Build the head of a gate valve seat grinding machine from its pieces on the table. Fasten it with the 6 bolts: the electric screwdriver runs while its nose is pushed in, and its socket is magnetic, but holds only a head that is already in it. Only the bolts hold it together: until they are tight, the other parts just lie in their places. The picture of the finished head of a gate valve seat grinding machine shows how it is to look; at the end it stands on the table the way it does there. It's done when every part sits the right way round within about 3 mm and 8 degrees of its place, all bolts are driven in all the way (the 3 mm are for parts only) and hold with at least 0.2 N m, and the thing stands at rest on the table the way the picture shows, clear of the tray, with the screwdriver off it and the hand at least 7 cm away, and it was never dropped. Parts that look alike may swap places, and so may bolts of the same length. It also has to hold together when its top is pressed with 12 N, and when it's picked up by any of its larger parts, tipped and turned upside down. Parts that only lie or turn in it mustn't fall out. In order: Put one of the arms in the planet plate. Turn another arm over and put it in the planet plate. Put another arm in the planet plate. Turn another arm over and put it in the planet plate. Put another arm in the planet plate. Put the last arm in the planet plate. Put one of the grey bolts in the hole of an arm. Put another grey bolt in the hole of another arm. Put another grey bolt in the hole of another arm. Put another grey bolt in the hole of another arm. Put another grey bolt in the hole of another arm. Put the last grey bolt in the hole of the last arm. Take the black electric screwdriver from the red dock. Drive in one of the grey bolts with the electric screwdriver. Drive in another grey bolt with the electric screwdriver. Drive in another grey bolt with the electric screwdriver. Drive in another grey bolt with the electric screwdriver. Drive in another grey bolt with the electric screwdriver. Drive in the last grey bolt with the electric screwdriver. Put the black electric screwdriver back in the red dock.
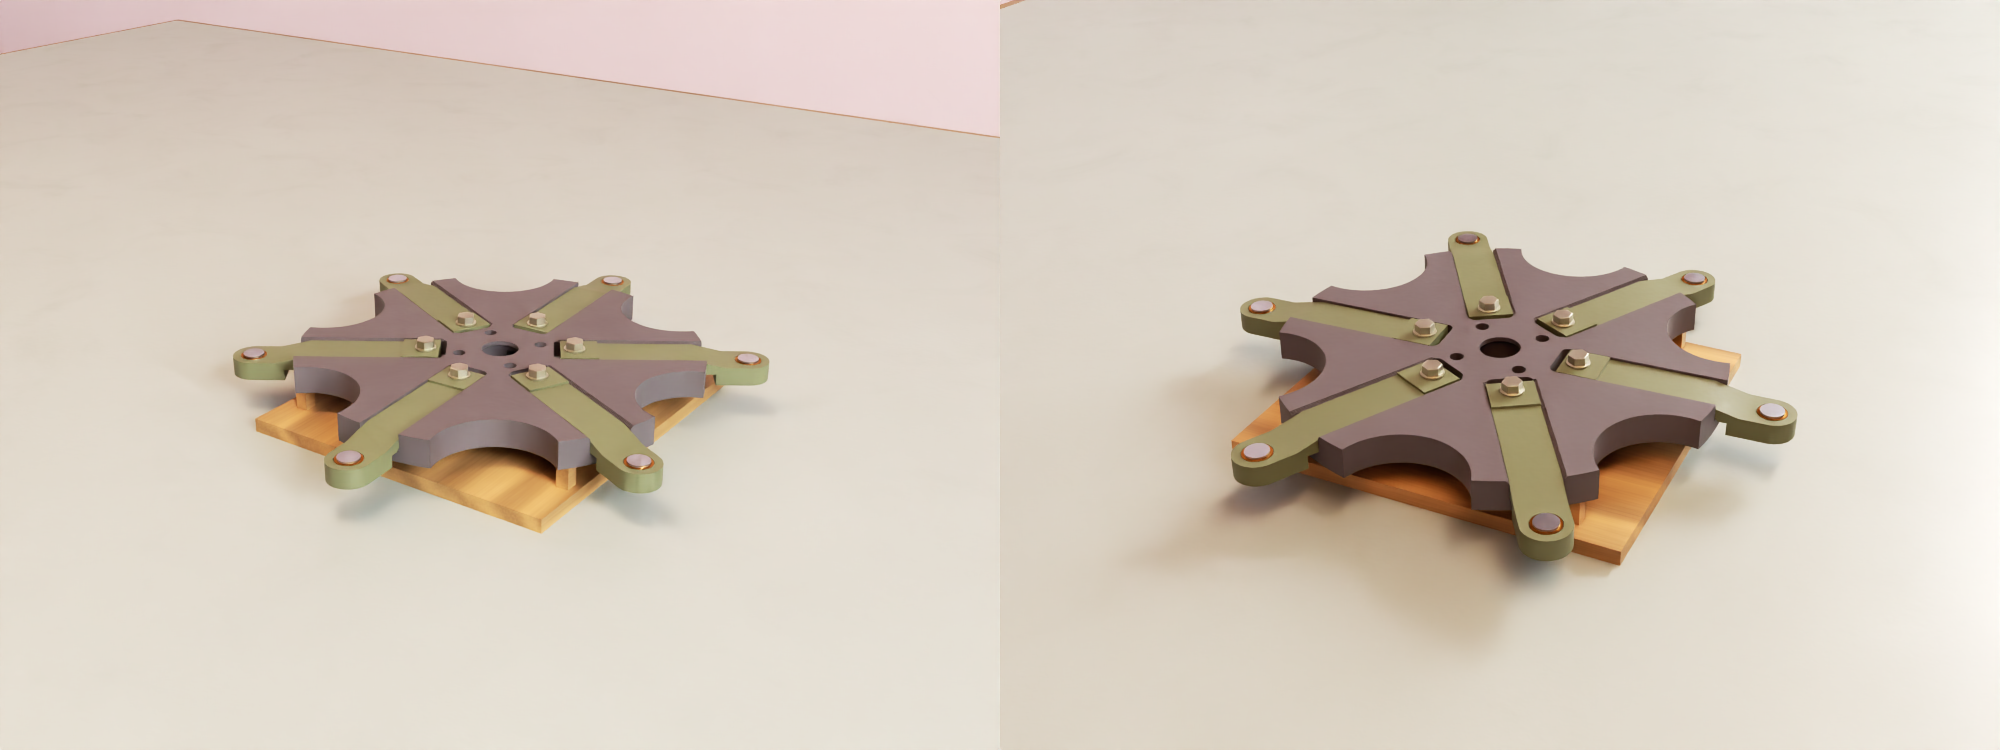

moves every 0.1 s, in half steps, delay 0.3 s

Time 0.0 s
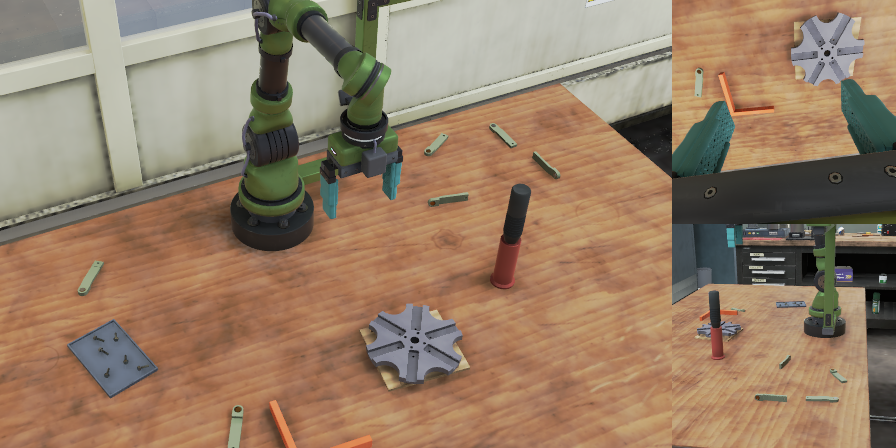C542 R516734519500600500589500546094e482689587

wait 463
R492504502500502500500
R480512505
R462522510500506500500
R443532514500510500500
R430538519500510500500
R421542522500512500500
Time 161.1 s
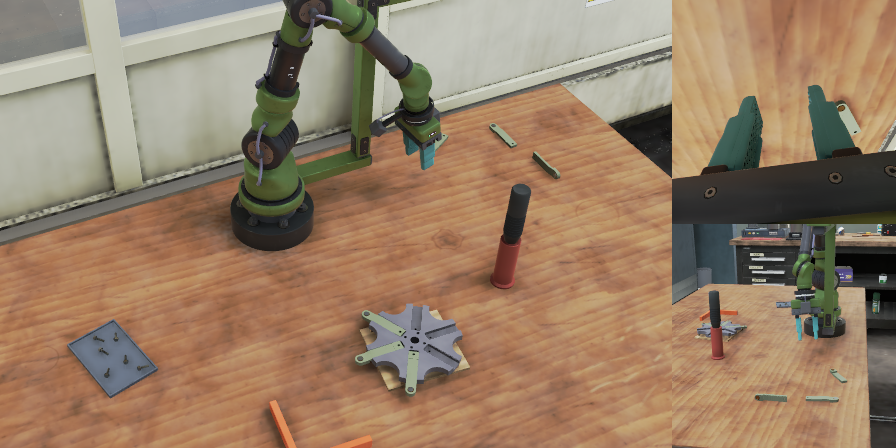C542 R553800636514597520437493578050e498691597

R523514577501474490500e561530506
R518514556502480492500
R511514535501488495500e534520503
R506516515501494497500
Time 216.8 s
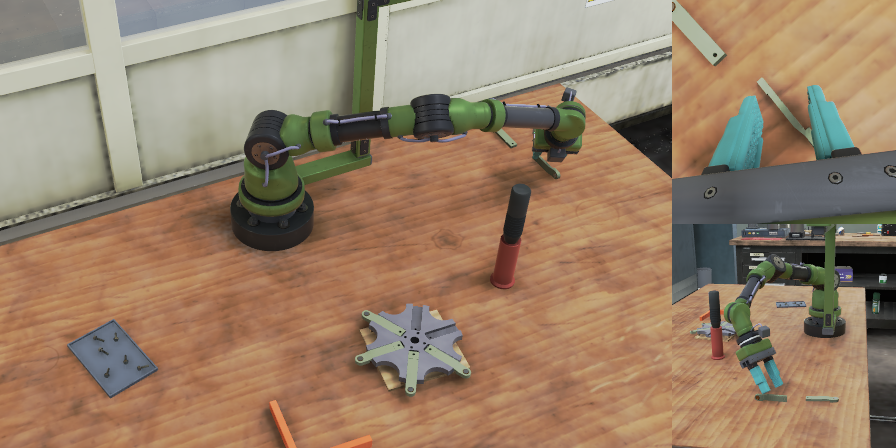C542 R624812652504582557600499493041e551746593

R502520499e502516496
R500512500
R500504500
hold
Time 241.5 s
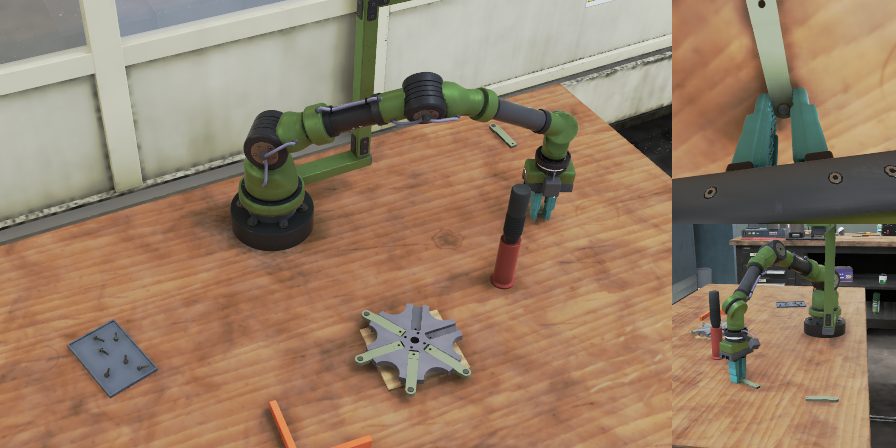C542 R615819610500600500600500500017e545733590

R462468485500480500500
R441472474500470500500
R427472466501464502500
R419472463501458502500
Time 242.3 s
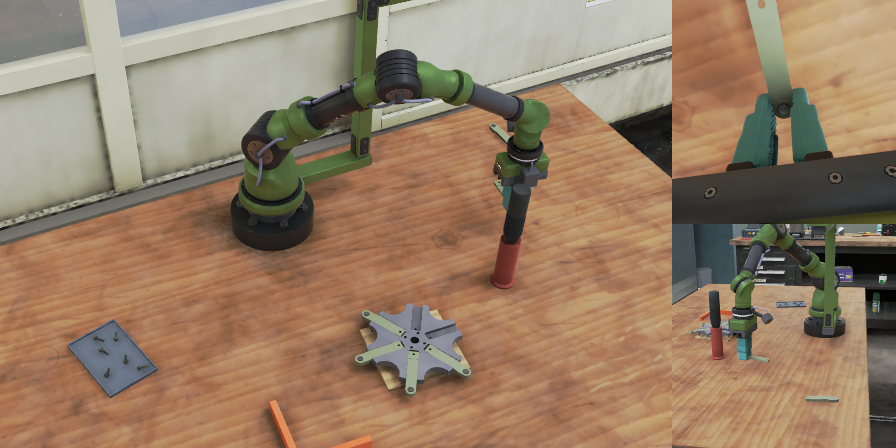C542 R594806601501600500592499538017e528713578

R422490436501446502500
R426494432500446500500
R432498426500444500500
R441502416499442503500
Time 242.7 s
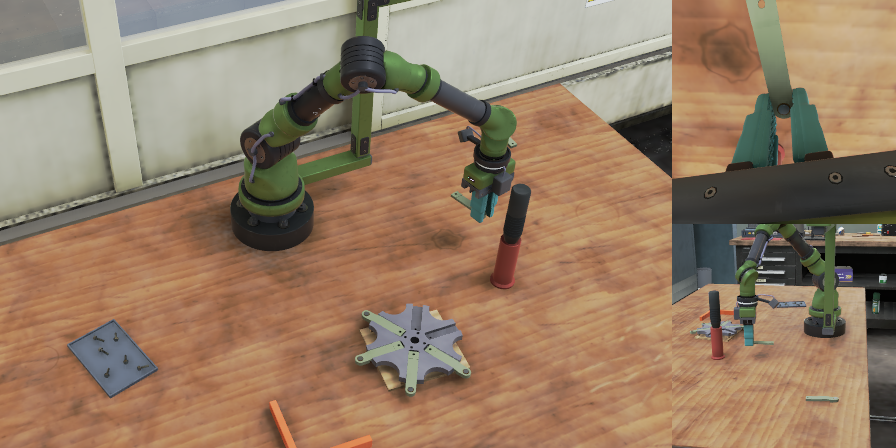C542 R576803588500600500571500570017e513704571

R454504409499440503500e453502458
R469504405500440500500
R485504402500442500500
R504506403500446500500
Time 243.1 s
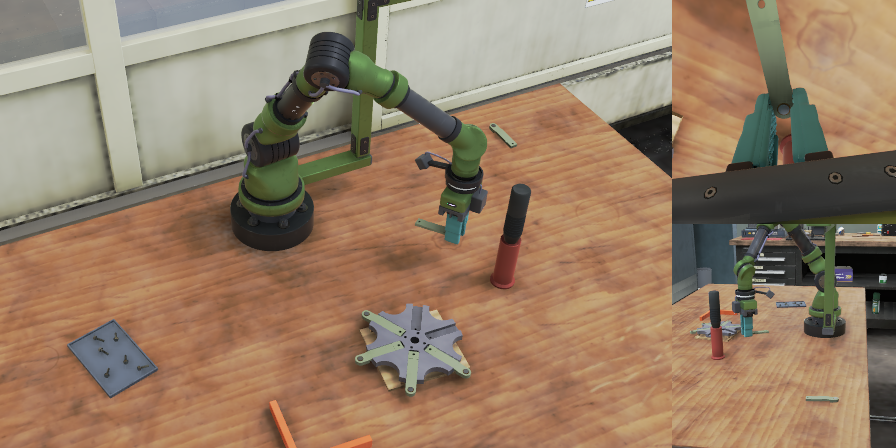C542 R564804570500600500535500594017e501701564

R518508402500448500500
R525510403498452501500
R527510411498456501500
R527510422500460500500
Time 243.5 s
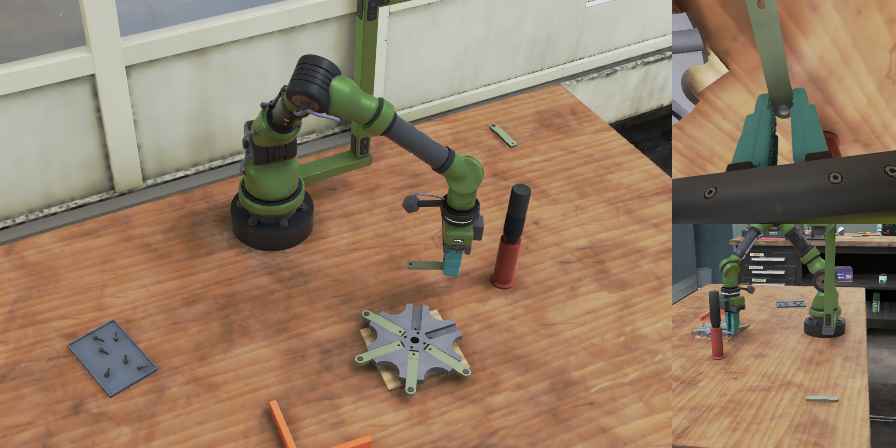C542 R564805549500600500494500600017e497707553

R522510437499468498500
R517512453499478498500e508530474
R511516471498486501500
R504520486
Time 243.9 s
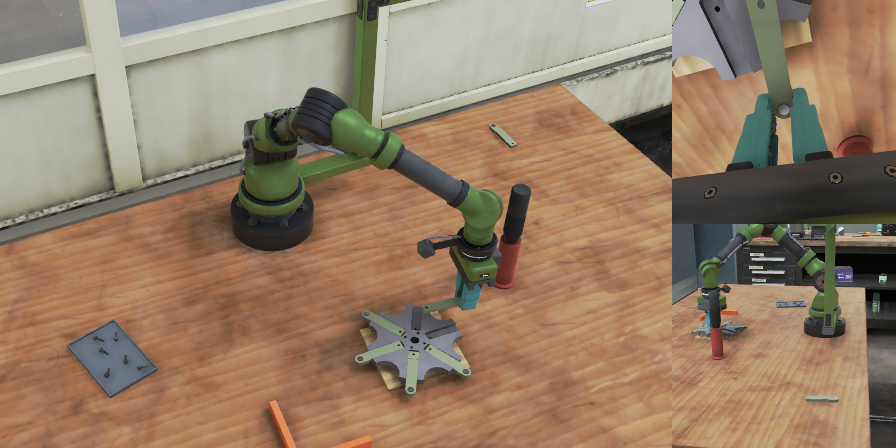C542 R569807532500600500466500594017e500715545

R502516499499498498500
hold
hold
hold
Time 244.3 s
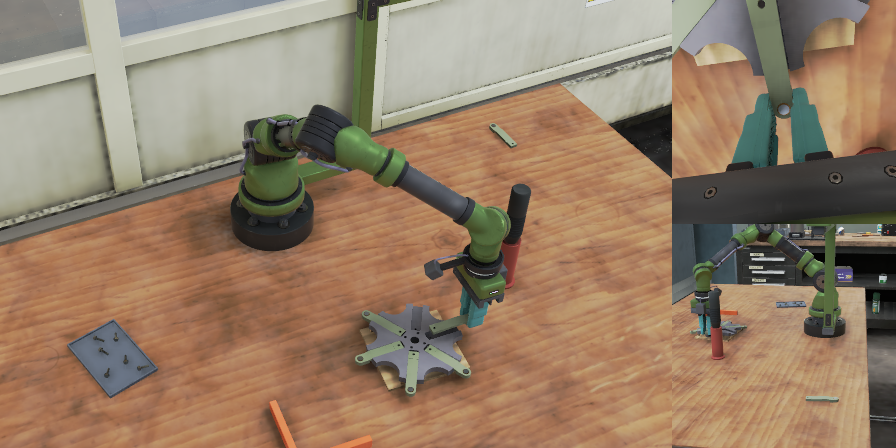C542 R570811528500600500460500592017e502719543

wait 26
R500502500
R498506501
R498508501
R500508500
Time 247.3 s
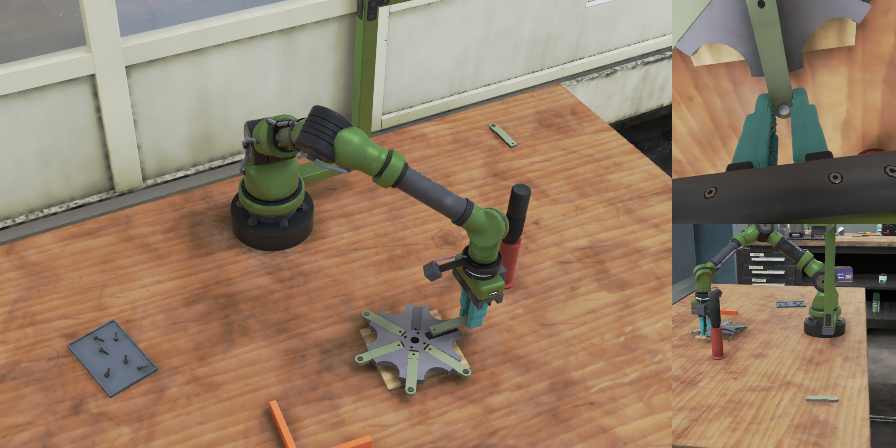C542 R570811529500600500460500592017e502719543

R502506499
R502504499
R501504497500500500500
R499504498
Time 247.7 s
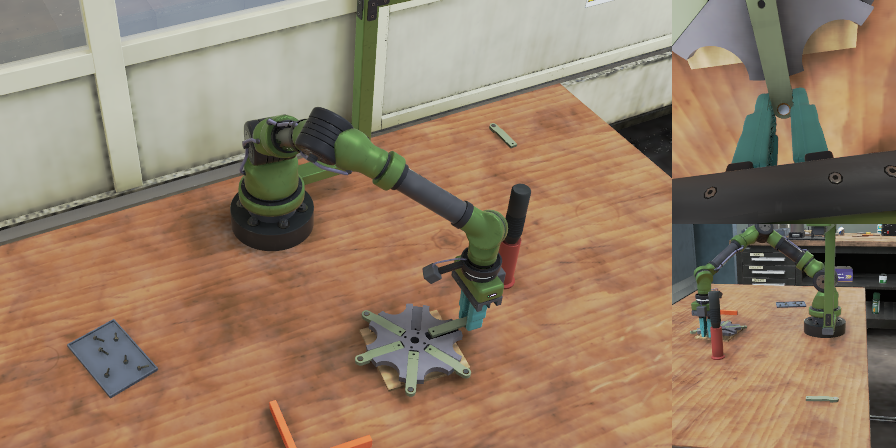C542 R570813529500600499460500592017e502720542

R500504500499500503500
R498504501498498504500
R497504499
R497506499499500503500
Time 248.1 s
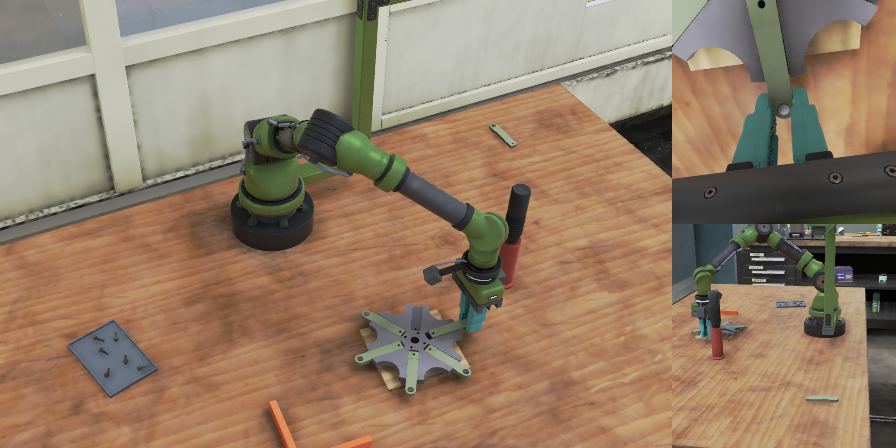C542 R570814528499600499460500592017e503720542

R496506498499500505500
R496506498
R496506498499500503500
R496506498
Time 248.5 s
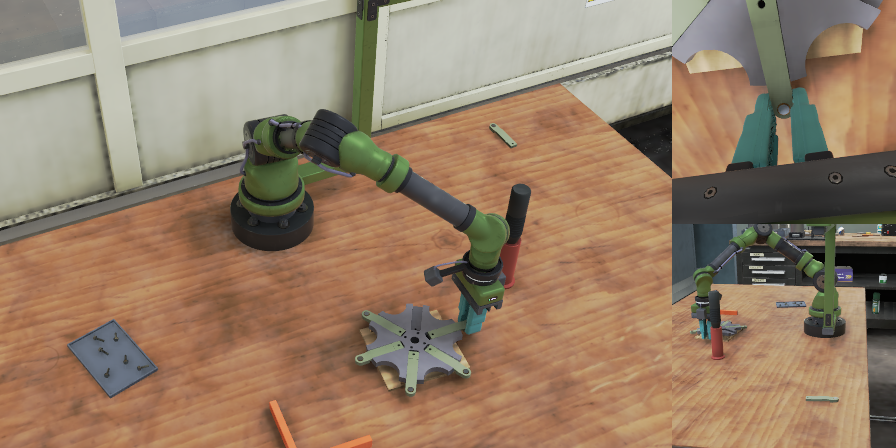C542 R570815528496600498460500591017e504721542

R497504499498500501500
R499504498
hold
hold
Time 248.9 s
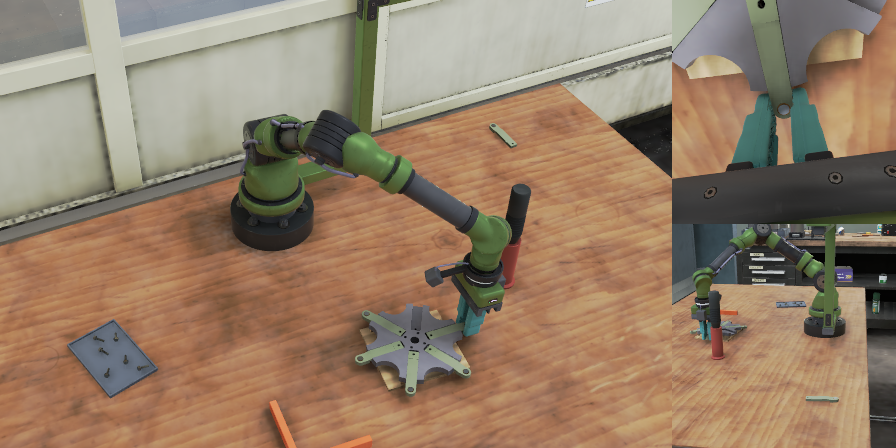C542 R569815528495600497460500591017e505721543

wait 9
R499504498502500499514
R499504498502500499512
hold
hold
hold
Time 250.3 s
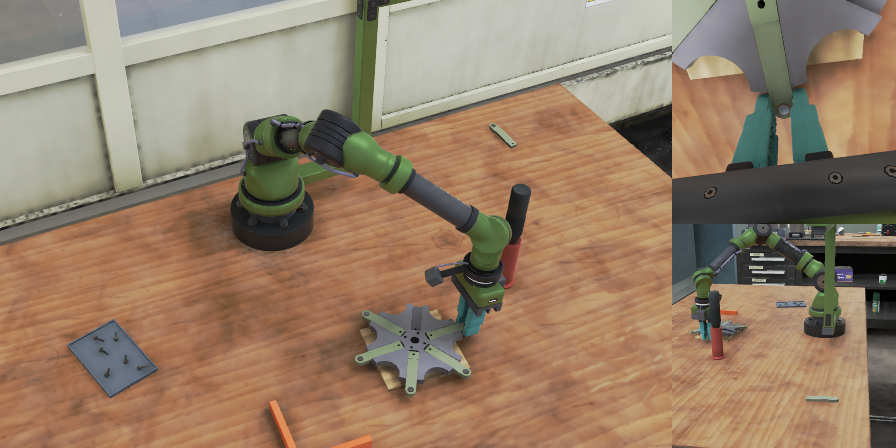C542 R569815528494600498460500592017e505721542

hold
hold
hold
hold
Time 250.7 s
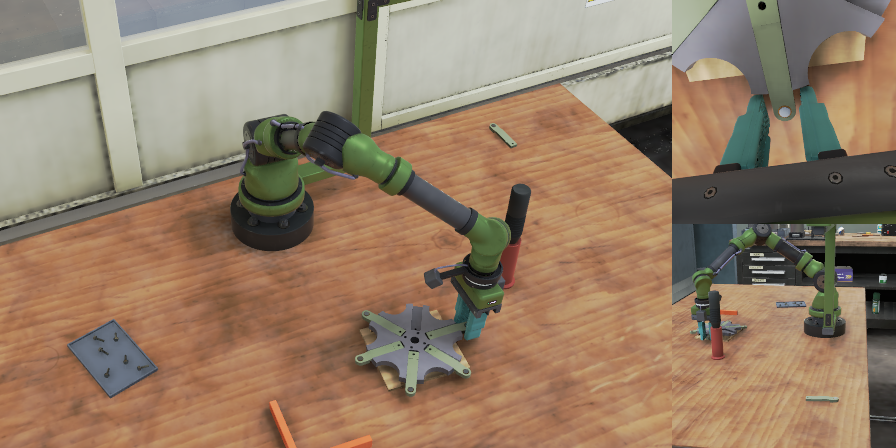C542 R569816528495600498460500592029e505721542

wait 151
R500498500
R500488500
R500476500
R498468508500502500500
R493464520500506500500
R487468542503510501500
R480476562506516503500
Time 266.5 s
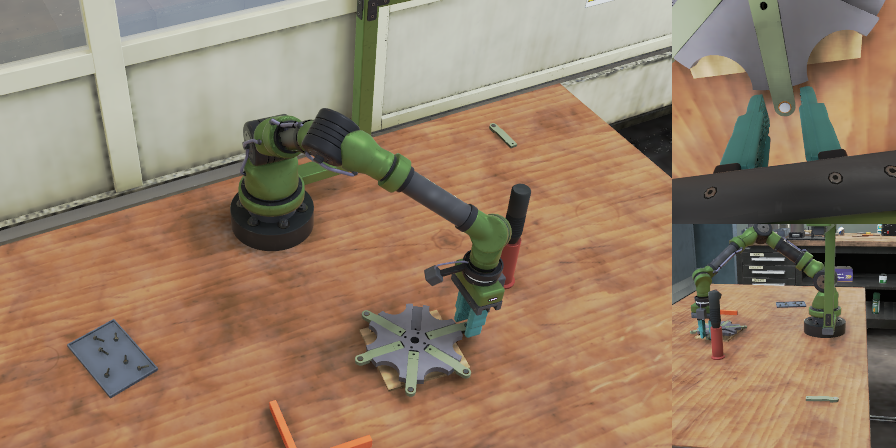C542 R569813528495600498460500592029e504719544

R476480578508520502500e479472519
R472480588510522501500
R472482592511524503500
R476482595510524506500
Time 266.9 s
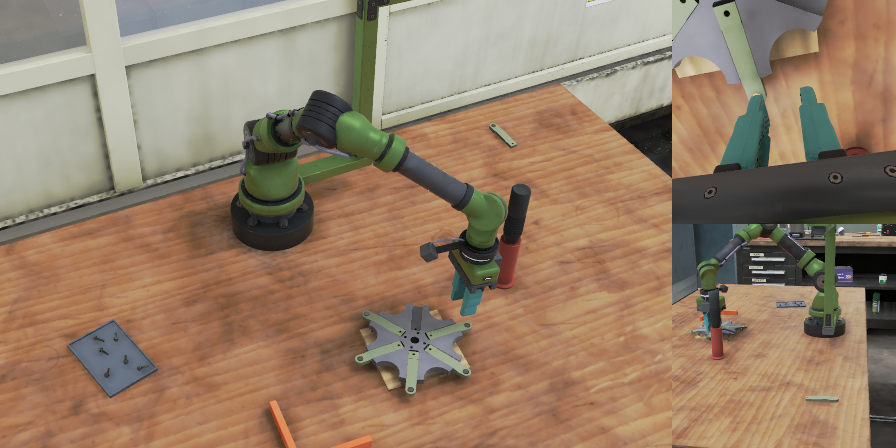C542 R566806538494600501469497595029e500712548

R481482596510526506500
R488484597510528506500
R496486597511528507500
R505488596511528507500e513494515
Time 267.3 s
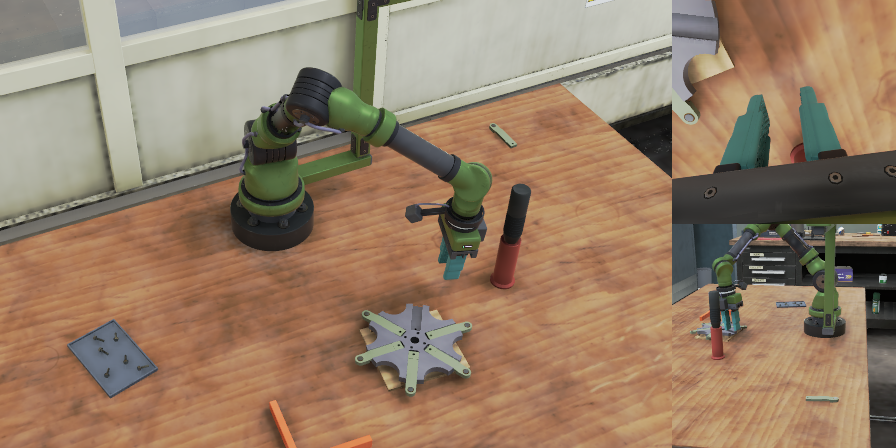C542 R560802561493599510489489599029e497705555

R512490597512530509500
R521492596512532509500
R529494594510532510500
R537496592510532510500
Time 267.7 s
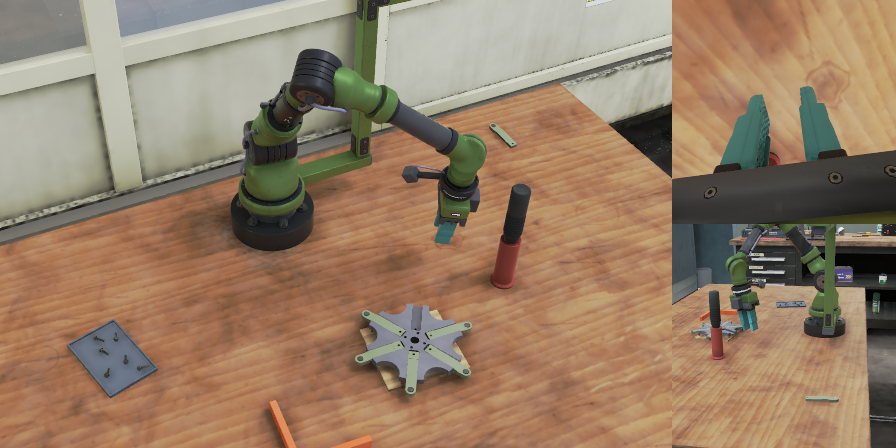C542 R560800579491598518508482598029e500703559

R540498590511534512500
R542498589511534512500
R544498588510532513500
R547500586511530515500
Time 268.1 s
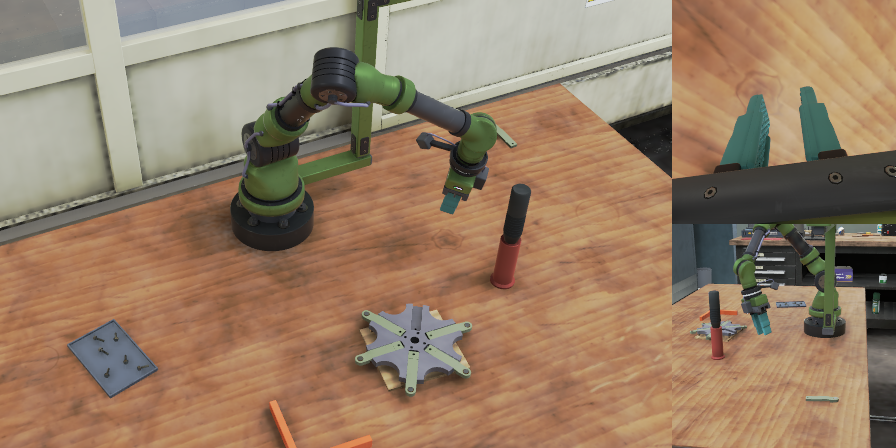C542 R566798600489595528533477591029e510706563

R547502586511530515500
R545504587511532515519e555534524
R544502588509530516500
R544502588509530516500
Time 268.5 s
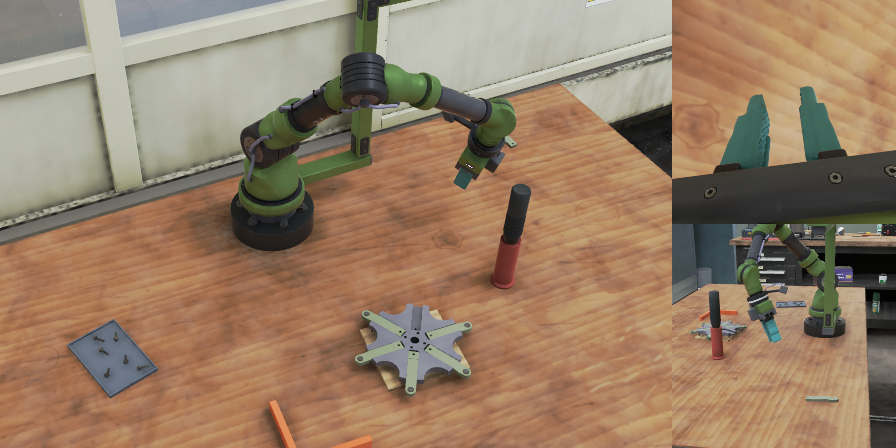C542 R576798619486591538556475579029e522711569

R542504589510528517500
R541506587512528516500
R539506588512526516500
R539508588510526517500
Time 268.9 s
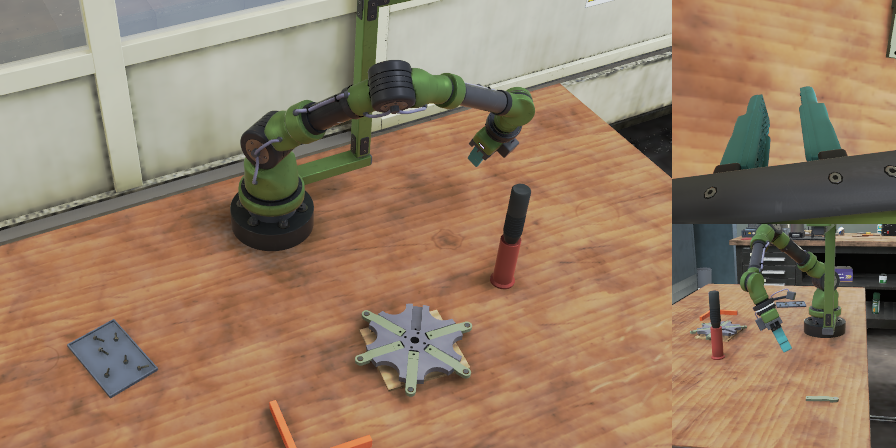C542 R585799638485587547575479562033e533719577

R537510592511524519500
R537512592511524519500
R534514587511522519500
R531514582510520517500
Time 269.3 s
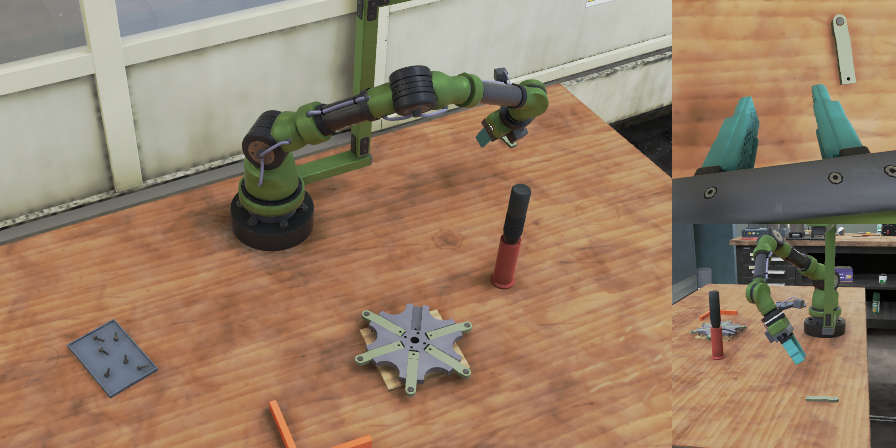C542 R594800657483580557588486545048e543728587

R524512567510518513500e522548538
R517512550508514509500
R511514528503508505500e510534510
R506518510501502502500
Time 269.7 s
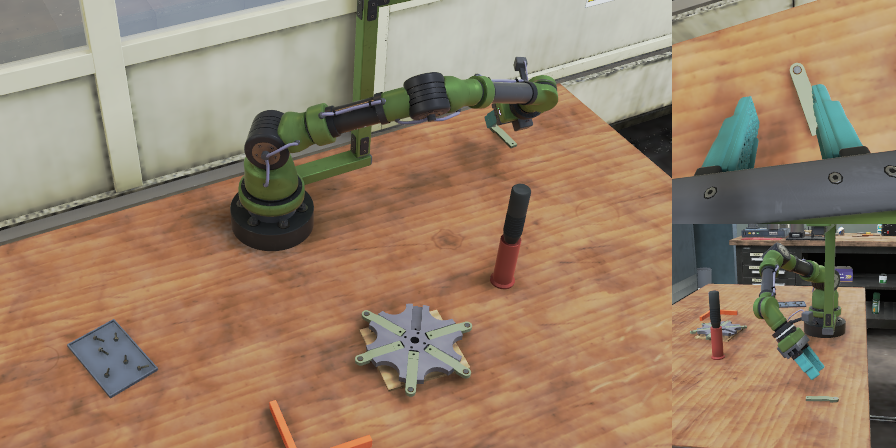C542 R601803678482573566596498529048e549739599

R503512501
hold
hold
hold
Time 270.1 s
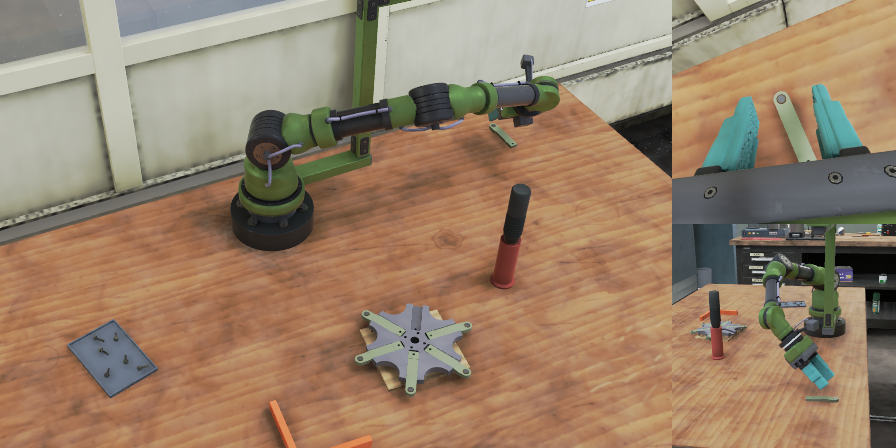C542 R602806681482571568597500526048e551745600

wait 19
R500502500500500500487
R500510500
R500522500
R500528500
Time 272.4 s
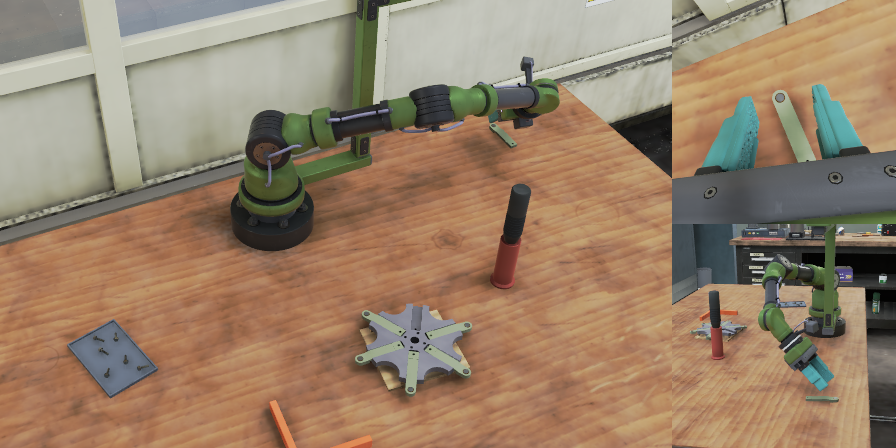C542 R602807681482571568597500526048e550745600

R500528500
R502526499
R502524499
R500520500
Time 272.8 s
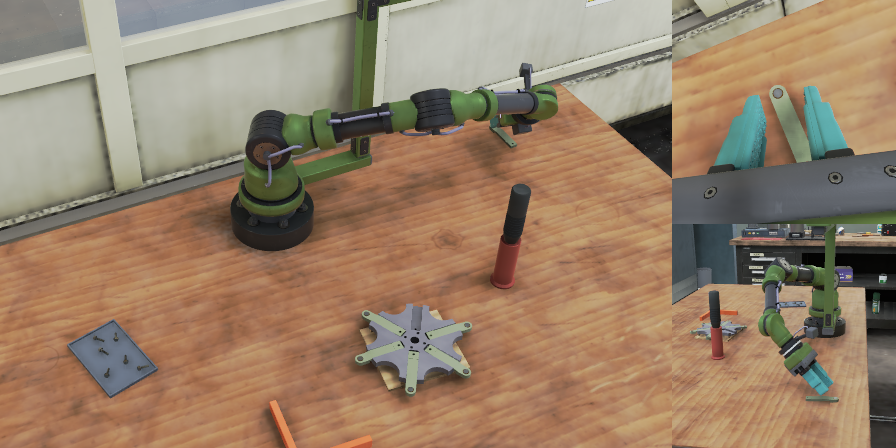C542 R602812681482571568597500526035e551748600

R500516500
R500510500
hold
hold
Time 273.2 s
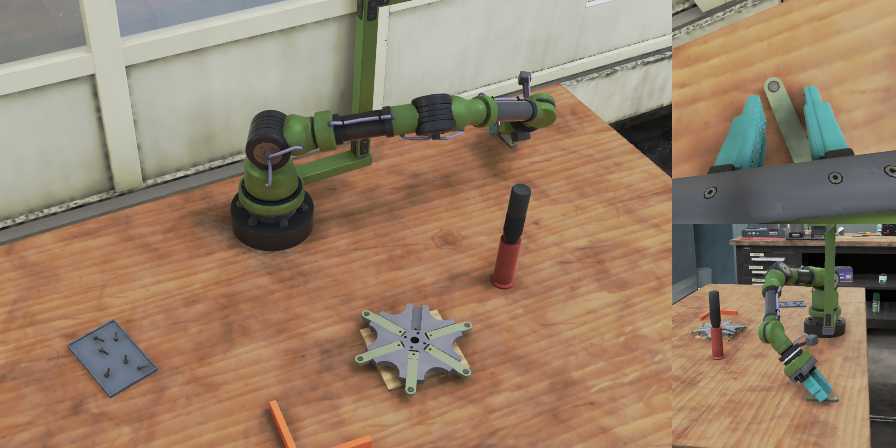C542 R602816681482571568597500526035e552750601

R500500500500502500465
hold
R500498500500500500500
hold
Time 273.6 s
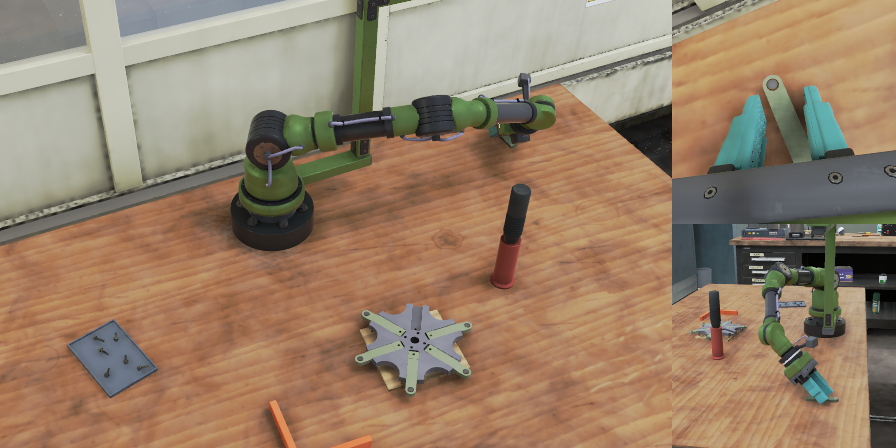C542 R602817681482571568597500525035e552750601

R500500500
hold
hold
hold
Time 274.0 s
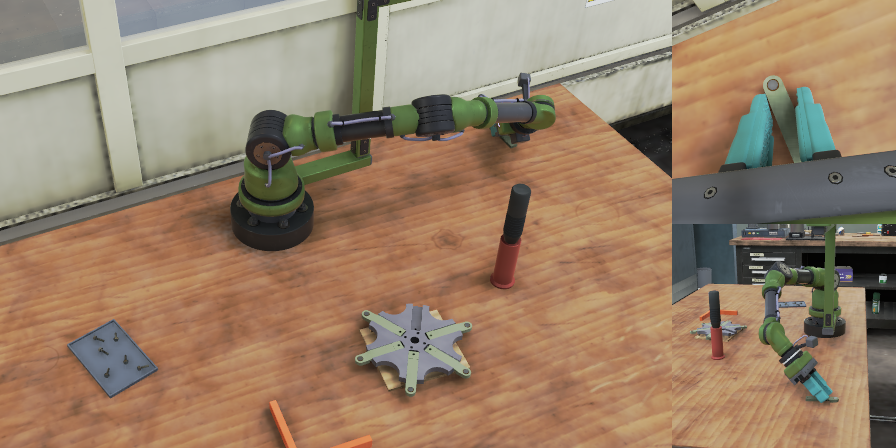C542 R602817681482571568597500525017e552750601

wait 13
R500494500
R499484498
R495474487500502500500
R487472473500504500500
R479476455500506500500
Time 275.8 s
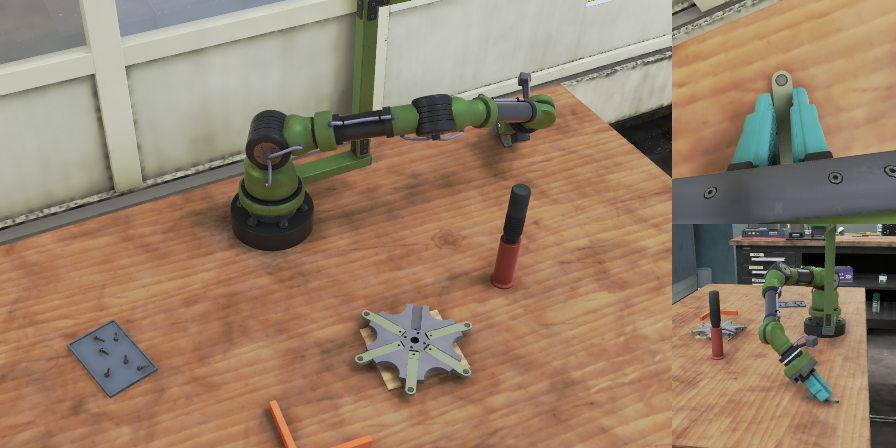C542 R602815681482571568597500525017e552749600

R470482439500506500500e479458427
R464486426500508500500
R463492420500510500500
R462498418501510502500
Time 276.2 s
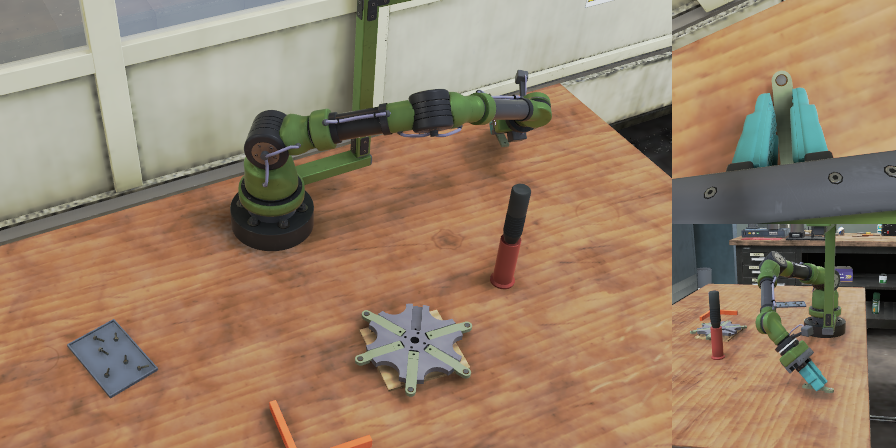C542 R597810670486571569598499520017e548740589

R461504421501508502500
R464508429500508500500
R469514437498508501500
R478516453499506503500
